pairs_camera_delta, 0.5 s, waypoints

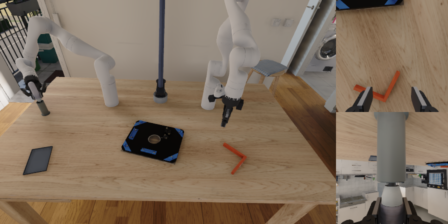R -766 -97 1080, 55 71 -44, 82 -35 46, 30. L 270 34 880, -4 76 64, 34 -60 73, 58. Camera 783, 4 -77 -64

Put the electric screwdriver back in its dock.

R: position x=-1 y=+11 z=+7 rotation rx=+0.1 ry=-0.1 rz=+0.1 grip=-29 | L: position x=+0 y=+0 z=+0 rotation rx=+0.0 ry=-0.1 rz=+0.1
